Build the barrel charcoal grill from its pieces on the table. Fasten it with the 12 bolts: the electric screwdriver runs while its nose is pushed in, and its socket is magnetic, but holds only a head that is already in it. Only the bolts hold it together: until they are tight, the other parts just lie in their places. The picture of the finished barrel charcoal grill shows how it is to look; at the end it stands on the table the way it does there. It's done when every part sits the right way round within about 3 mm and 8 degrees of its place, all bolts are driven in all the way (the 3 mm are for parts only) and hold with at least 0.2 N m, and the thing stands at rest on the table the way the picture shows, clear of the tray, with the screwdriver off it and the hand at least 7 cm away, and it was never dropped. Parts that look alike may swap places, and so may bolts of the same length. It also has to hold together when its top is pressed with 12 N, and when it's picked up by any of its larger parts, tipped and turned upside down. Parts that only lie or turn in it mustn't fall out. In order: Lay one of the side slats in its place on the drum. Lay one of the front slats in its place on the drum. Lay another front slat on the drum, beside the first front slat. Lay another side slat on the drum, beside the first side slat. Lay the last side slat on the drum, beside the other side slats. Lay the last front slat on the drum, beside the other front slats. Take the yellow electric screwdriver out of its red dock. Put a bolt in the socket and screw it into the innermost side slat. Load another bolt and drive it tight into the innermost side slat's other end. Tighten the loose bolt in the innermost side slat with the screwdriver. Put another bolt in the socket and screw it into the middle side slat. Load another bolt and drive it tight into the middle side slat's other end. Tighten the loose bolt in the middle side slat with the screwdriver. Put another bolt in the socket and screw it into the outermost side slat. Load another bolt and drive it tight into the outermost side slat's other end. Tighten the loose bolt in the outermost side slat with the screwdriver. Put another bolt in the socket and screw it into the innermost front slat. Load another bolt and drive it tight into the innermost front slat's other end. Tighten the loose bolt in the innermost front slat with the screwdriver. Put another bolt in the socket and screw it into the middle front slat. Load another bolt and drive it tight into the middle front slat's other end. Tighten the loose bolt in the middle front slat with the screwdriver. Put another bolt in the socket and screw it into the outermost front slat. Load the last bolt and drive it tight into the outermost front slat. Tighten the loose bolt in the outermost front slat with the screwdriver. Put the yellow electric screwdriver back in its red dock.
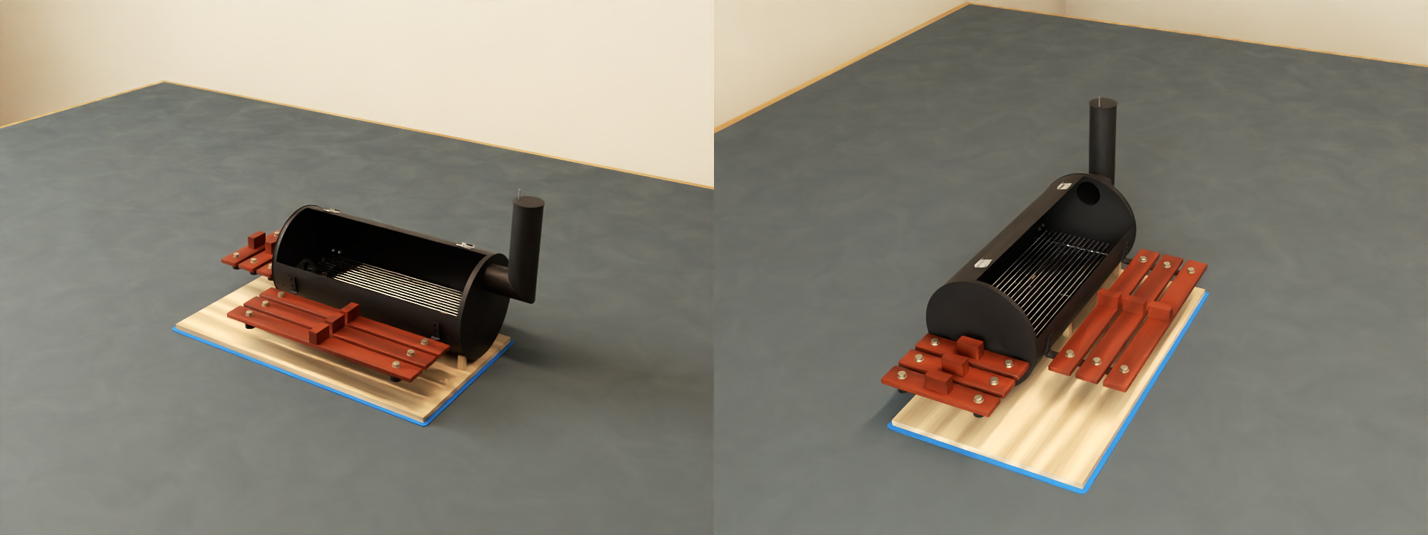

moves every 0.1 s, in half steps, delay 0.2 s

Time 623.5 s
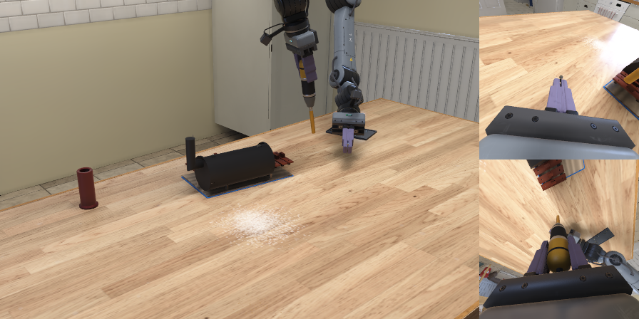C523 R553595624526596507473500596036e475502585 L577649621485543411401501517002e587553725

R594478485496524516500e614482538
R582500489497518514500
R561522492497512512500
R531532497
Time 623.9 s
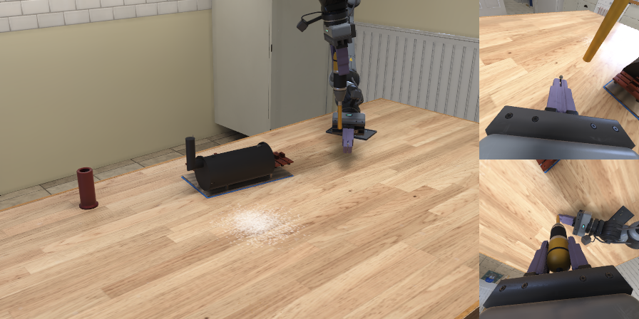C523 R574592621516599501490500600036e500500594 L578649621485543411401501517002e586553724

R509528499
R499520497
R500510500
hold
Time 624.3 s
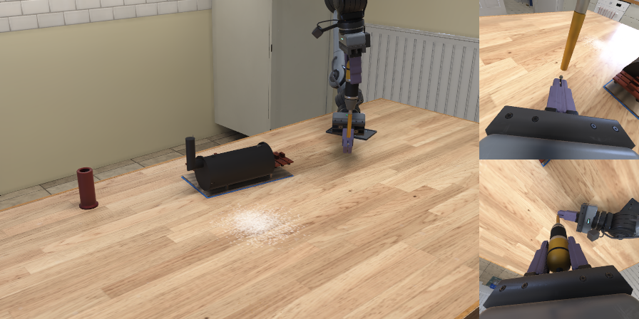C523 R578599621513599500493501600036e505503599 L577649621485543411401500517002e586553724

hold
hold
hold
R501498498
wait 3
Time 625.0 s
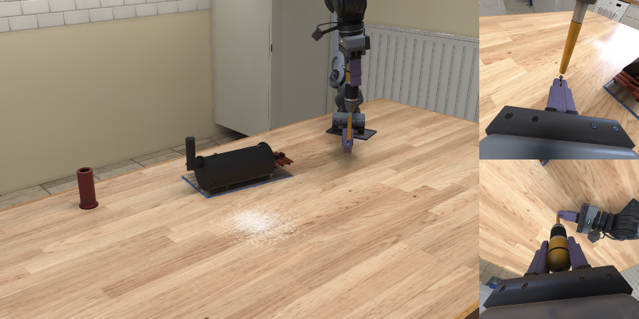C523 R578599621513599500492501600036e505503599 L577649621485543411401501517002e586553724

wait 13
R500498500
R500502500
R498508499
R497510501
R497508501 L500498500
R500504500
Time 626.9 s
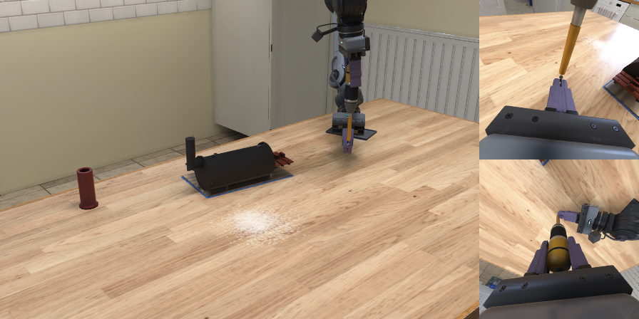C523 R578601621513599500492501600036e505504599 L577649621485543411401501517002e586553724

R501504498
hold
R500502500
hold
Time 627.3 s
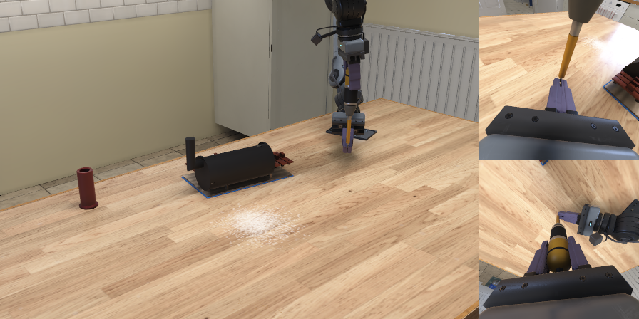C523 R578602621513599500492501600036e505505599 L577649621485544411401501517002e586553724

R503500499
R502500501
R499500502
R497500503
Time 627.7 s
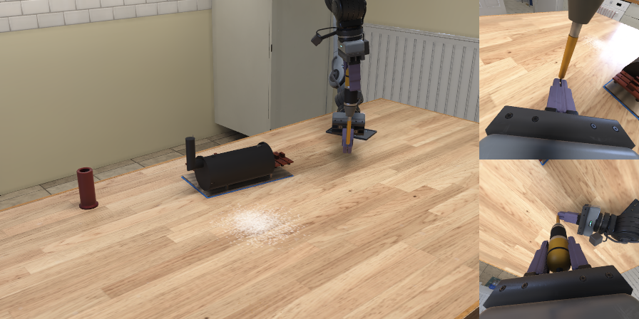C523 R578602621513599500492501600036e506505600 L577649621485544411401500517002e586553724

R496500500
R497500497
R502500494
R503500497
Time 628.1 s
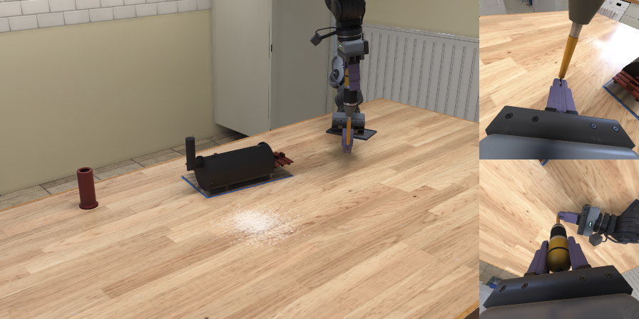C523 R577602621514599500492501600036e505505599 L577649621485544411401500517002e586553724

R504500500
R504500501
hold
hold
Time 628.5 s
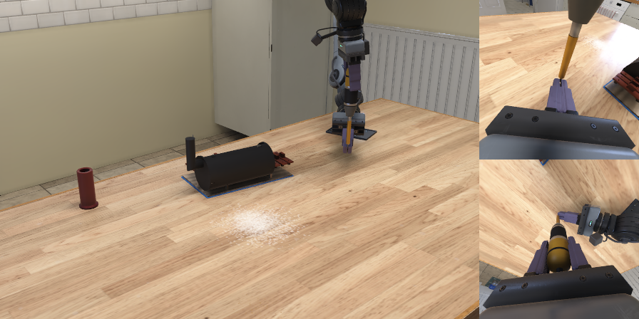C523 R578602621513599500492501600036e506505600 L577649621485544411401501517002e586553724

L500498500498500499500
L500498500
hold
hold
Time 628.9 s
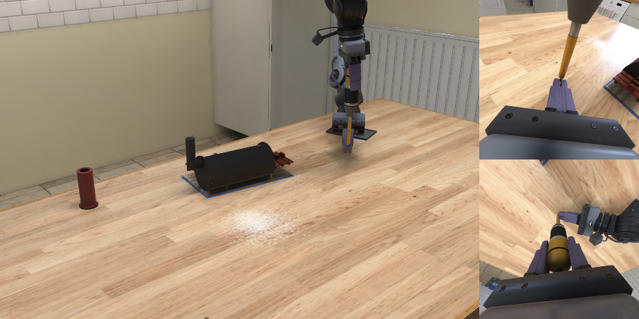C523 R578602621512599500492501600036e506505600 L577649621485544411401501517002e586553724

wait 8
R500500500500494500500
R497502501500484500500
R497502501498478499500
R497500501500476500500e503488497
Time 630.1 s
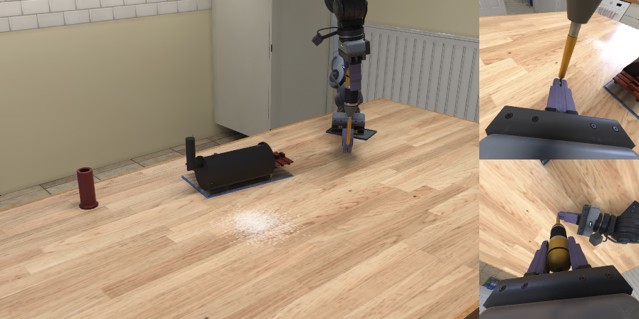C523 R578602621512599501487501599036e506505600 L577649621485544411401501517002e586553724

R500500500500474500500
R500500500500474500500
R500500500500476500500
R500500500500476500500
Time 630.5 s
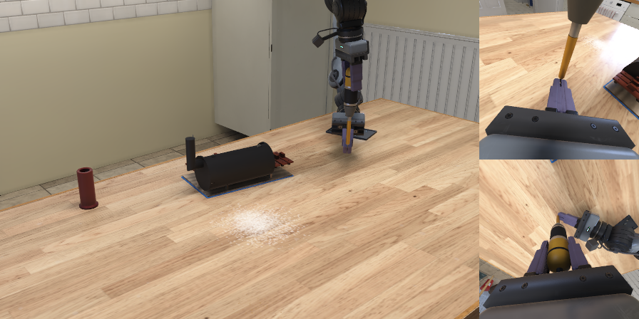C523 R577602621512599504466501594036e506503599 L577649621485544411401501517002e586553724

R500500500500474500500
R500500500500474500500
R499500502500476500500
R500500500499476502500
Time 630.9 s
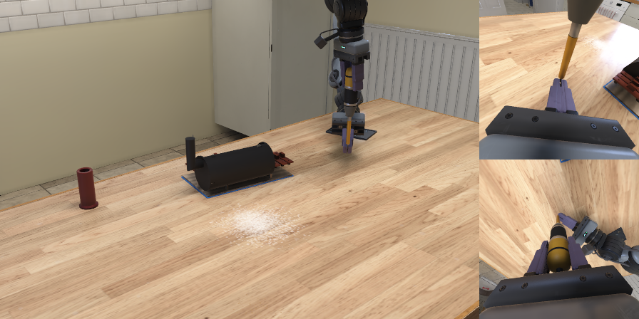C523 R577602621512599506448501586036e507501599 L577649621485544411401501517002e586553724

R500500500499476502500
R500500500500476500500
R499500502498474499500
R499500502500474500500
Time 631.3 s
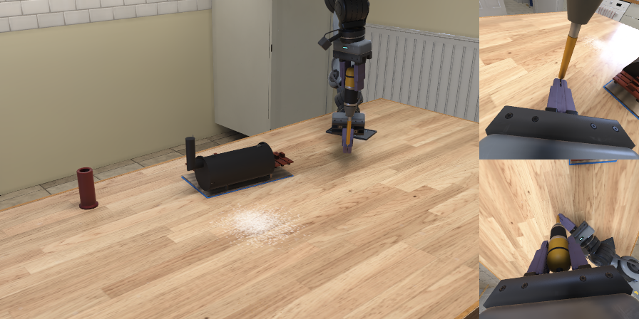C523 R577602621510599508435501576036e508500599 L577649621485544411401501517001e586553724

R500500500500476500500e510488502
R500500500500476500500
R500500500500476500500
R500500500500476500500
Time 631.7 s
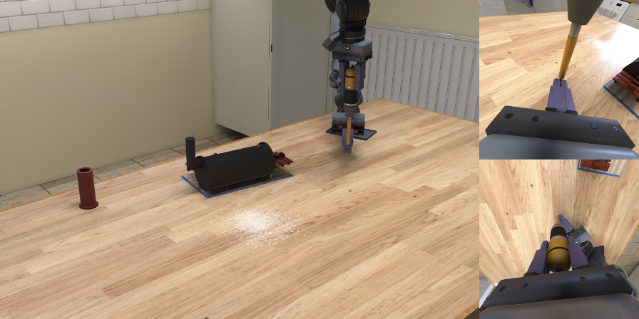C523 R577602621509599510420501560036e510498600 L577649621485543411401501517002e586553725

R500500500500476500500
R500500500500474500500
R500500500500474500500
R500500500500476500500
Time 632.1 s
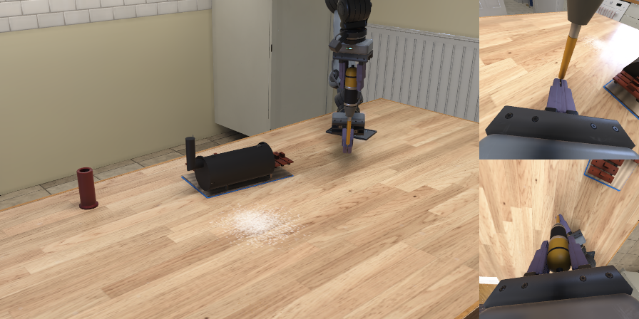C523 R577602621506599511410501544036e511496601 L577649621485543411401501517001e586553725

R498500499500482500500
hold
hold
hold
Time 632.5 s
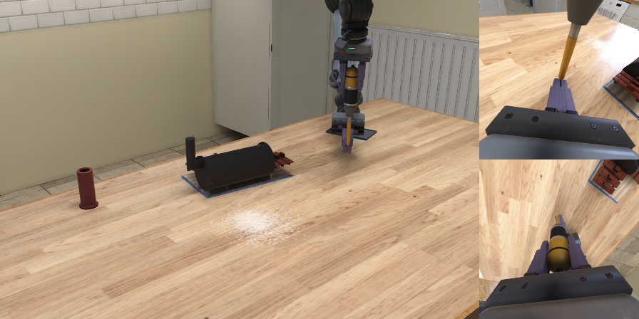C523 R577603621505599512406501534036e512495601 L577649621485543411401501517000e586553725

hold
hold
hold
hold
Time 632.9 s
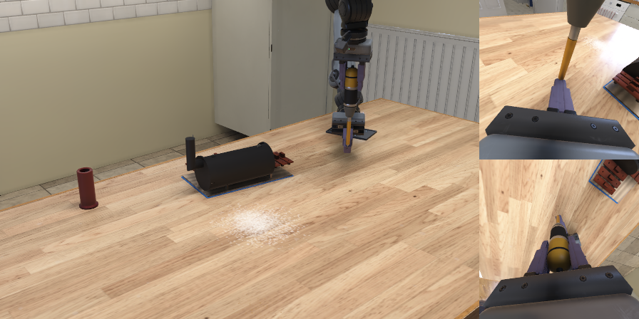C523 R577603621505599512406501534036e512496601 L577649621485543411401501517000e586553725

hold
hold
hold
hold
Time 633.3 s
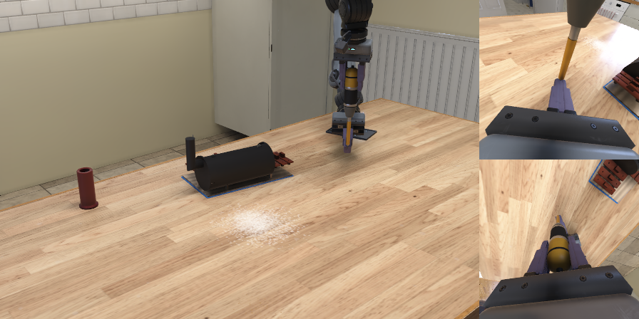C523 R577603621505599512406501534036e512496601 L577649621485543411401501517000e586553725

hold
hold
R503498499500502500500
R503498499500508500500
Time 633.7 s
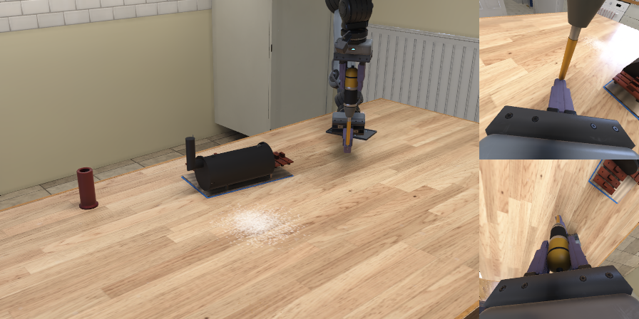C523 R577603621505599512406501534036e513496601 L577649621485543411401501517000e586553725

R500498500500516500500
R500498500498526499500
R500498500500532500500
R501498498500534500500e493504495
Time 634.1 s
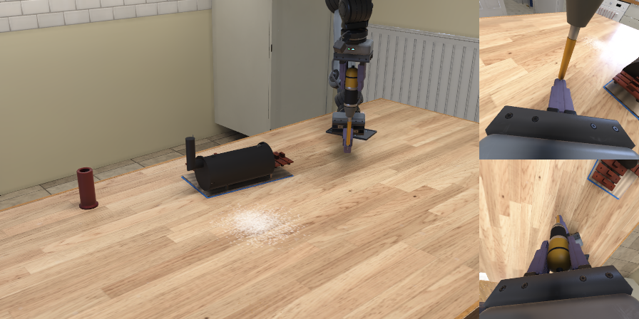C523 R577603621507599511411501545036e511497601 L577649621485543411401501517000e586553725

R503498499500524500500
R500500500500506500500
R500500500500496500500 L500502500
hold
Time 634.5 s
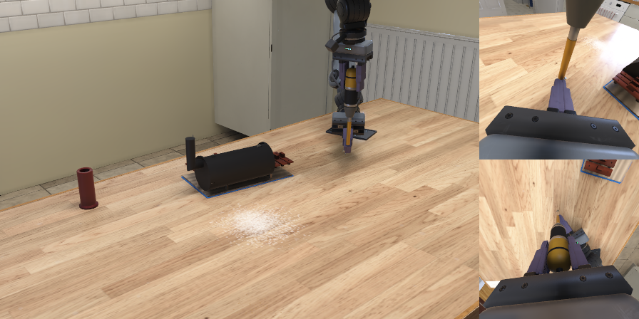C523 R577603621508599510419501559036e510498600 L577649621485543411401501517000e586553725

R500498500500502500500 L500498500
R500498500500502500500
hold
L501500498
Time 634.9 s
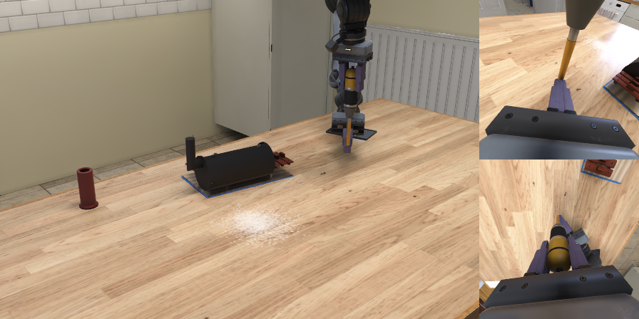C523 R577603621508599510419501559036e510498600 L577649621485543411401501517000e586553725

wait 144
L500500500500500500514
L500500500500500500509
hold
hold
hold
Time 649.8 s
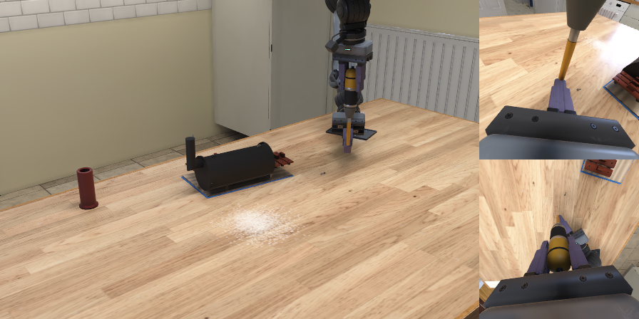C523 R577603621508599510419501559036e510498600 L577649621485543411401501517000e586553725

hold
R498484499 L504500512
R498462499 L508500535503500499500
R484446492 L513494539516500498500
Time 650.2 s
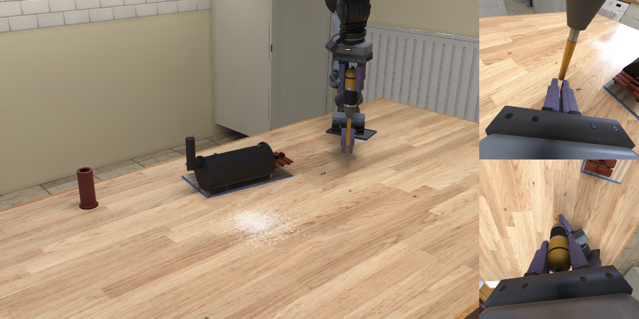C523 R577602621508599510419501559036e510497600 L578649622485543411401501517008e587553725

R457444483 L510478523535500494500
R433456469 L506466507546500492500
R415476465 L502464505550502492500
R404492465e415484458 L503468510547502490500
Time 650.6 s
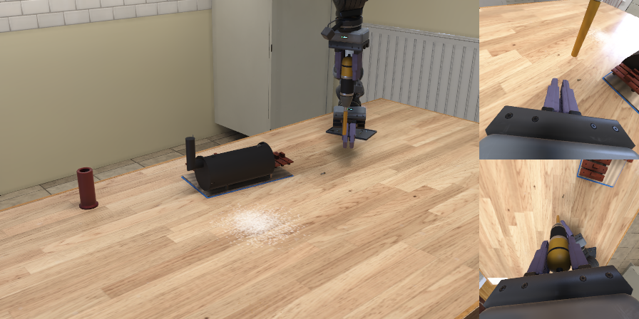C523 R570592619509599509419501559036e500491592 L580646628487559420401501517008e603546732

R403500462 L505468510533500492500
R403500462 L503476508521500495500
R402500464 L503490503
R402498464e406484482 L501496498
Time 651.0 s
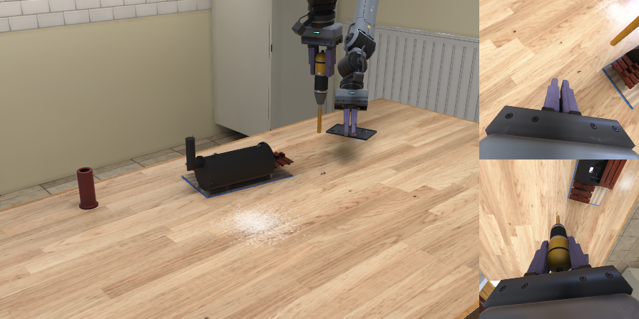C523 R550591610508599509419501559036e480488584 L580639631491580440401502517008e611538730

R402496464
R405492463
R402492464
R404488465
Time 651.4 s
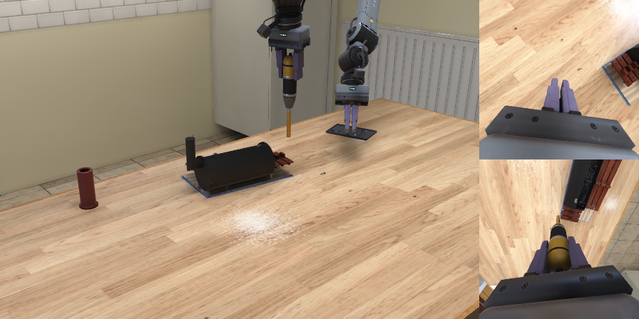C523 R528591602508599509419501559036e459485581 L581638631491581442402501517008e611537729

R409486464e409480512
R421486467 Le502504501
R440488477 L500500500
R463492485
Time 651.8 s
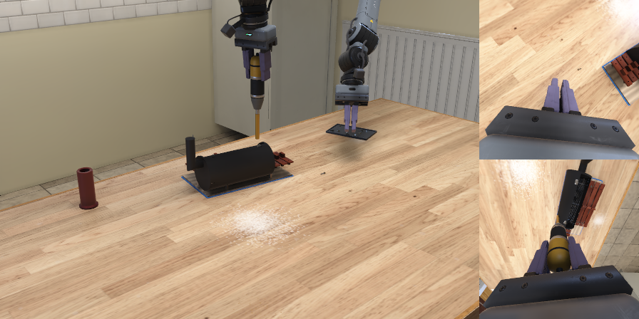C523 R508589594508599509419501559036e438482583 L580638631491581442402501517008e612538729

hold
hold
hold
hold
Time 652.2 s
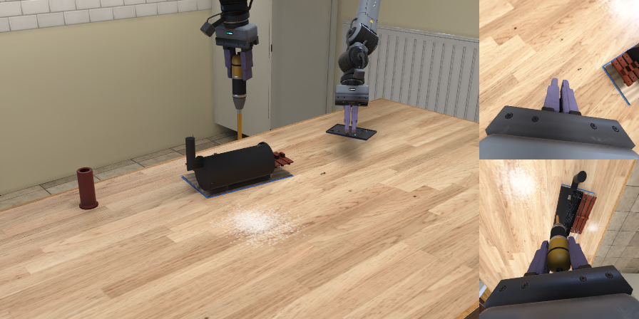C523 R501587592508599510419501559036e434481584 L580638631491581442402501517008e612538729

R498498499
hold
B501499498
B505494487
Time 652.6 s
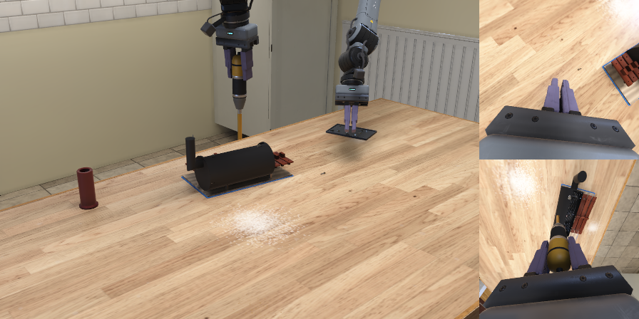C523 R501587592508599509419501559036e433481584 L580638631491581442402501517008e612538729

B512486470
B519479456
B522476450
B519478454
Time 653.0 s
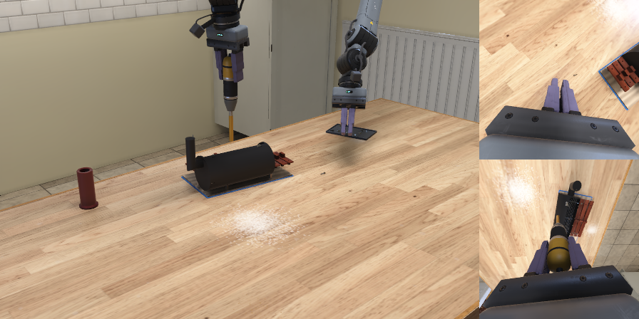C523 R490587585509599509424501565036e422481583 L573638618486581443403501525008e611538713

B513485468
hold
hold
hold
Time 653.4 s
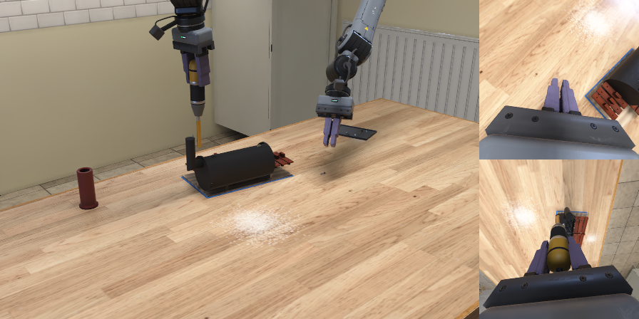C523 R476587577510599508431501572036e408481583 L561638601481581445406501535008e609538693

hold
hold
hold
hold
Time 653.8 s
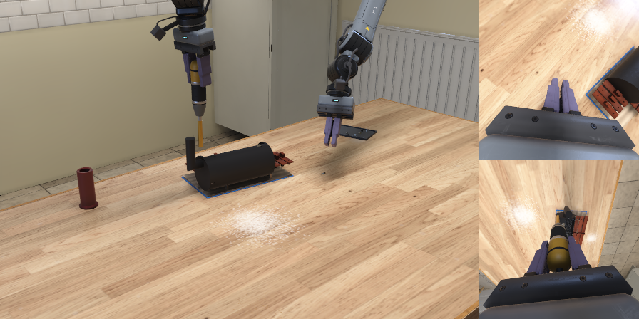C523 R476587578510599508431501572036e409481583 L562638602481581445406501534008e610538694

hold
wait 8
L499506502503494503500
L495514507507486509500
L493518508513476516500
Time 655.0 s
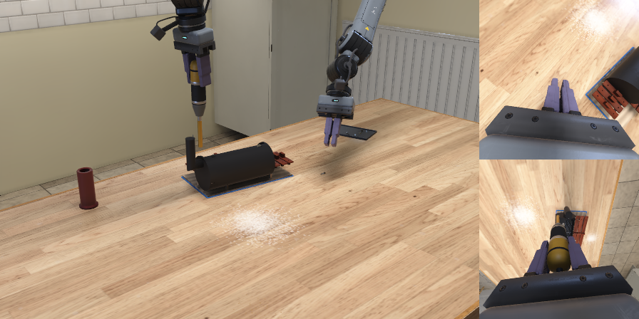C523 R476587578510599508431501572036e409481583 L562639603481582445405500533008e609538694

L494518509519466523500
L498516510520460525500
L498514510522458526500
L496512509523456524500
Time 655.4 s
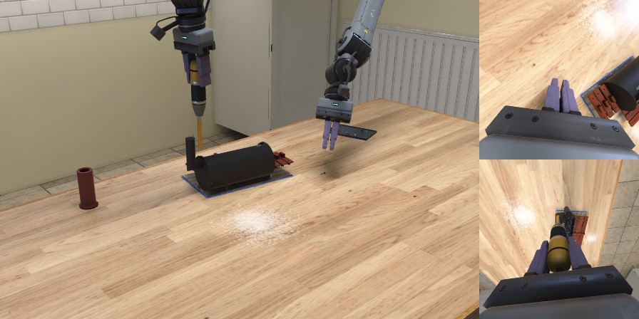C523 R476587578510599508431501572036e409481583 L560642604480584450402485513008e606541695

L496510505522456521500
L497512507522458521500
L494510509522458521500
L497510507522456520500
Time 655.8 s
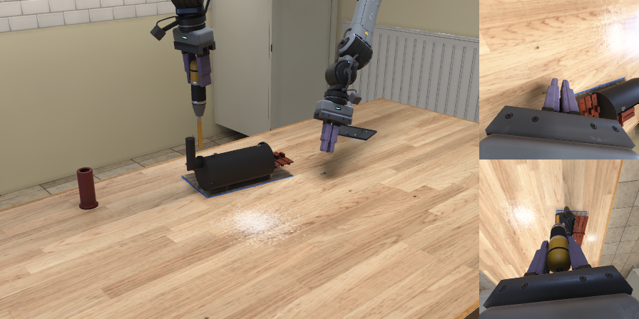C523 R476587578510599508431501572036e409481583 L560644606480588458408468476008e602545695

L495510507523454518500
L495510507523454518500
L497508507523456518500
L499508508524456516500
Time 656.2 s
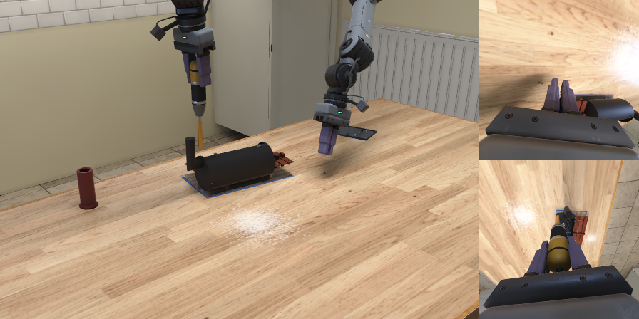C523 R476587578510599508431501572036e409481583 L558647608479592466428462442008e596548695

L497508507523454513500
L494510509523454513500
L494510509523454513500
L497508507523454511500
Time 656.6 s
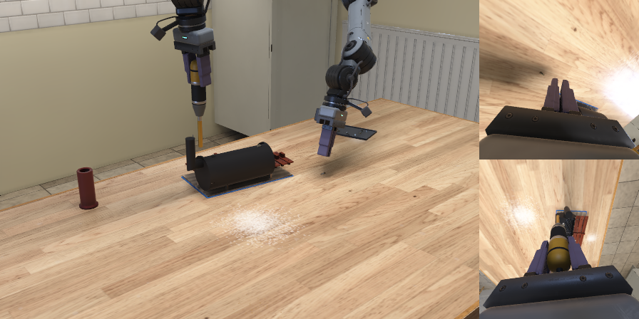C523 R476587578510599508431501572036e409481583 L557649610478594476462469413008e591550693

L497508507524454509500
L496510509524454509500
L496512509523452507500
L494516509521456506500
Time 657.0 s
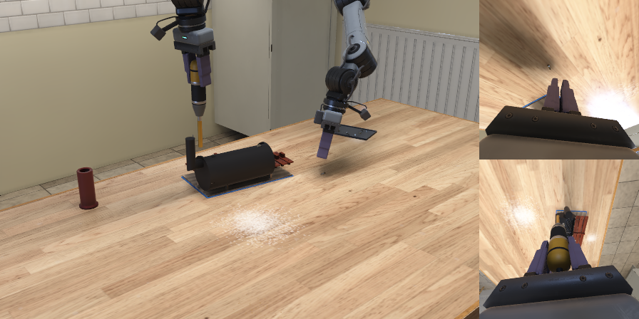C523 R476587578510599508431501572036e409481583 L557651611477596484494482402008e585552691

L494524509521460506500
L498530506516470504500
L499530502506486500500
L500526500
